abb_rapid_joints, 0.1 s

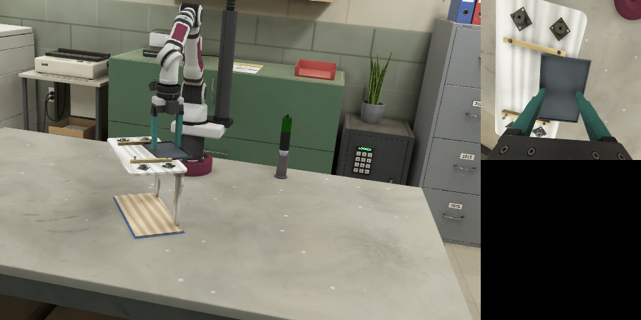R joints -5 21 96 -20 74 -59, 397 34 213, 0 0 -100, -68 74 0, 61. Camera 1778 473 669, -94 -15 -32, -19 98 9
MoveAbsJ [-4.7,21.2,96.4,-19.9,73.6,-58.7], vmax, fine, tool0;
g_MoveTo 60.6;

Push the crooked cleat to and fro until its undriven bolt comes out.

MoveAbsJ [-4.7,20.5,95.2,-20.7,75.9,-62.4], vmax, fine, tool0;
